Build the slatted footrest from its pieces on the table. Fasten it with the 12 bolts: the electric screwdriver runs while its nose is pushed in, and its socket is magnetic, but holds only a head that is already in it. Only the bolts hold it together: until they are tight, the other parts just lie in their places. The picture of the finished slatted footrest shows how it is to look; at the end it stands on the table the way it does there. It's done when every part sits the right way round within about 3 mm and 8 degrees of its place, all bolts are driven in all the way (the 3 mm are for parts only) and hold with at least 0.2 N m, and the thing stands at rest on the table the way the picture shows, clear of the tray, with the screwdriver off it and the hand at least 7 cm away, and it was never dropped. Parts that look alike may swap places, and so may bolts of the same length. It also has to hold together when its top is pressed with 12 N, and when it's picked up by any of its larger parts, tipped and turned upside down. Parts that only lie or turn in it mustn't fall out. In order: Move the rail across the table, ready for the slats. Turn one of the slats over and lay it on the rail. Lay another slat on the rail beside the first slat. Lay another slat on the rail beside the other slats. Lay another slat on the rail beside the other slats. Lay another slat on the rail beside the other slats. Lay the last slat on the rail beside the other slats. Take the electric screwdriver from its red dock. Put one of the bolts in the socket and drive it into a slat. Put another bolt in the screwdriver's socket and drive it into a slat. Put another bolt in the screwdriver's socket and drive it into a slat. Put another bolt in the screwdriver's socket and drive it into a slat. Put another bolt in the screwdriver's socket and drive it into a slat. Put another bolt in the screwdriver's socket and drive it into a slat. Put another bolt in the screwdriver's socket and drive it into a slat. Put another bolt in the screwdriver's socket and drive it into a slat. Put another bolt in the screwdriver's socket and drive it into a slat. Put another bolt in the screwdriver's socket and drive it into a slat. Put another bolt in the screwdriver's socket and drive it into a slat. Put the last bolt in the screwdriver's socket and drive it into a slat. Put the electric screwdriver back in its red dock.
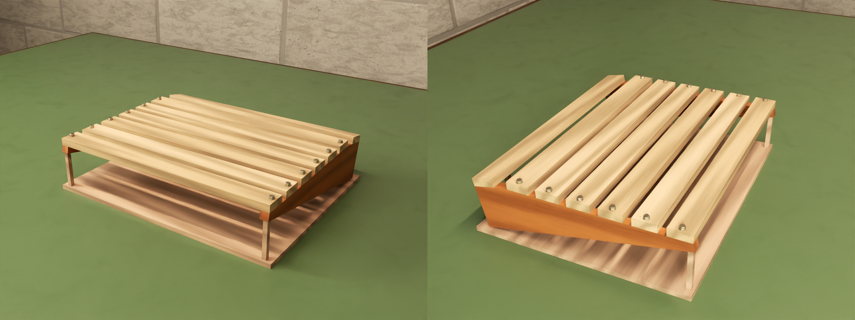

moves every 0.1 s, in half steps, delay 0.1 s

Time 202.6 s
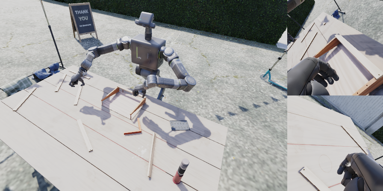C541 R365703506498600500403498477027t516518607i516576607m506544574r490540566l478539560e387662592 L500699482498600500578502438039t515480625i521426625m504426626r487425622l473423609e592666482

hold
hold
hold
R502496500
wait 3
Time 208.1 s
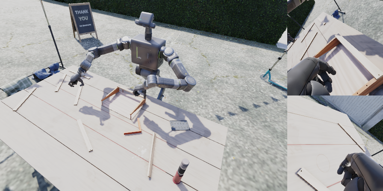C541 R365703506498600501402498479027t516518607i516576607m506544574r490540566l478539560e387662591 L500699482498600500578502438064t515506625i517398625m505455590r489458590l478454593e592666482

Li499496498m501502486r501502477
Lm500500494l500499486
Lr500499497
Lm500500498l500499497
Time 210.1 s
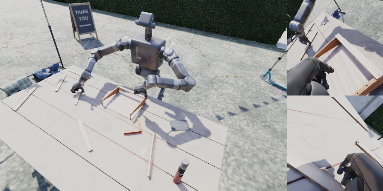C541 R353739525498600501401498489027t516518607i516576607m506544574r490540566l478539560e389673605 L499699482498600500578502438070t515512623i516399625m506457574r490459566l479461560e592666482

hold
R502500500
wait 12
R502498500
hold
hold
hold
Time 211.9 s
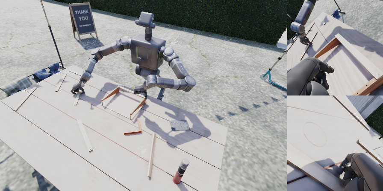C541 R354740525498600501401498489027t516518607i516576607m506544574r490540566l478539560e389673605 L499699482498600500578502438070t515512623i516398625m506457574r490459566l479461560e592666482

Rt501505500i501496500
Rt500502500i500498500
Rt500505499i500496499m500500498r500500498l501501498
Rt500506498i501494498m500500497r500500497l501500497
Rm500500497r500500497l501500497
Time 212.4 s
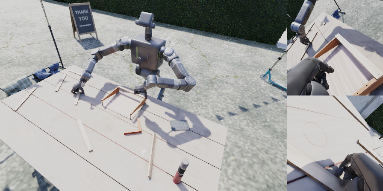C541 R354740525498600501401498489020t516523606i517572607m506544573r490540565l479539558e389673605 L499699482498600500578502438070t515512623i516398625m506457574r490459566l479461560e592666482

Rt501505499i501496499m500500497r500500497l501500497
R501498502t500497501i499503502m500500503r500500502l500500502
Rm500500503r500500502l500500502
Rt500500501i499500501r500500503l500500503
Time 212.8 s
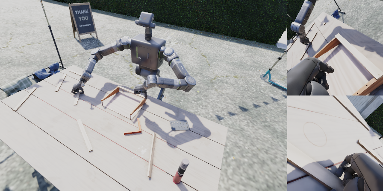C541 R354740525498600501401498489017t517525606i517570607m506543572r490540564l479539557e389673605 L499699482498600500578502438070t515512623i516398625m506457574r490459566l479461560e592666482

R502498500t500501500
Rt501504499i501495498m500500498r500501499l500500499
Rt501506498i501493498m500500497r500500497l500500497
Rt501504499i501495499m500500497l501500497
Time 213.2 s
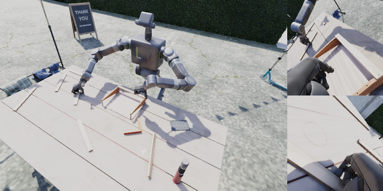C541 R354740525498600501401498489013t517527605i518567606m506544572r490540564l479539558e389673605 L499699482498600500578502438070t515512623i516398625m506457574r490459566l479461560e592666482

Rt500504499i500496499m500500497r500500497l501501497
Rm500500497r500500497
Rt500505499i501495499m500500497l500500498
Ri501494499m500500497r500500497l500500498
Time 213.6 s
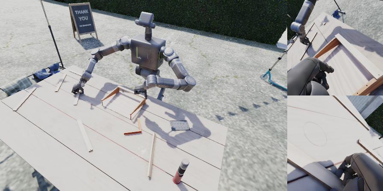C541 R354740525498600501401498489012t517528605i518566606m506544569r491540561l479540555e389673605 L499699482498600500578502438070t515512623i516398625m506457574r490459566l479461560e592666482

Rt501505499m500500497l500500498
R500500502t501506498i501493498m500500497r500501497l500501498
Rm500500497
Rl500501499
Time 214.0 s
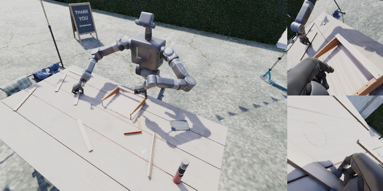C541 R354740525498600501401498489012t517528606i518565607m506544565r491541558l479540552e389673605 L500699482498600500578502438070t515512623i516398625m506457574r490459566l479461560e592666482

Rm500501498r499501499l500501499
hold
Rr499501499l500501499e550598506
Rr500501499
Rt500506498r500502499
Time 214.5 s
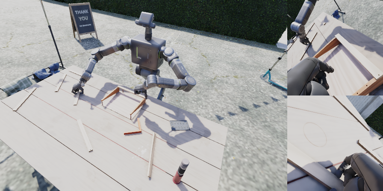C541 R354740523498600500401498488012t518528606i518565608m506545563r490542556l478542551e394682605 L500699482498600500578502438070t515512623i516398625m506457574r490459566l479461560e592666482

hold
hold
R501498502 Lt500489502i499505501
R501494502 Lt500484501i499511500
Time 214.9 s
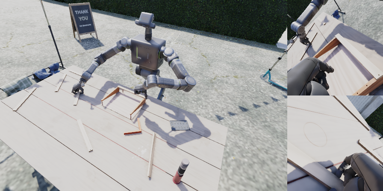C541 R354740525498600501401498489012t518528606i518565608m506545563r490543556l478542551e395685605 L500699482498600500578502438067t515511623i515399625m506457574r490459566l479461560e592666482

R502484499 Lt500483497i499510500
R508468494i501493497 Lt500487491i500506499
R516448485 Lt501487484i500507491
R525428482 L502498500t501491486i501511483
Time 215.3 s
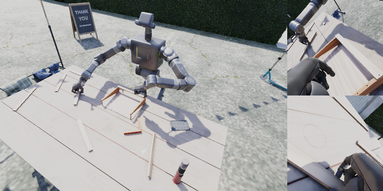C541 R355735524498600501401498489012t518528606i517565608m506545563r490543556l478542551e395684605 L499699482498600500578502438040t515490616i515412624m506457574r490459566l479461560e592666482

R535412476 L499496498504496499500i501510483
R542406471 L491494494511490499500t500497498i501504497
R548406465499500498500e494478459 L484492488519482497500t501489497i501507502m500500498r500500498l500500498
R551410461496500493500 L479490484526472494500t502481495i502516498m500500497r500500497l500500497
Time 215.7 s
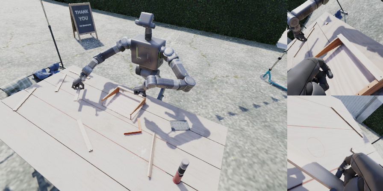C541 R363717518498600500401498489012t518528606i517565608m506545563r490543556l478542551e393681599 L498698481499600507582505443027t516482607i516422613m506457574r490459566l479461560e590667481

R554418456493500486500 L476488480533466492500t502477492i503523491m500500497r500500497
R562430452487500478500 L472488479539462491500t501485495i502516493m500500497r500500497l501500497
R570442443481498470500 L469488476541460492500t499513503i499489499m500500502r500500502l500500502
R575454440476498463500 L468490478541460492500t498521506i497481502m500500502r500500502l500500502
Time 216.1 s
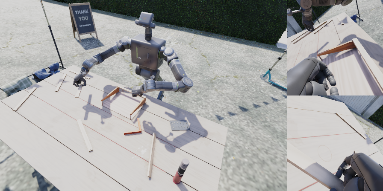C541 R375703507512599492401511489012t518528606i517565608m506545563r490543556l478542551e394679590 L492696477500594533594511468000t517463602i518441606m506457570r490460563l479461557e585668480

R577462441475498459500 L470488478539460491500m500500503e483502494
R579466441474498456500e518510459 L472488479539460491500m500500502r500500502l500500501
R579468441474498456500 L473488477539458491500
R580466437472498456500 L470488478541458492500r500500501
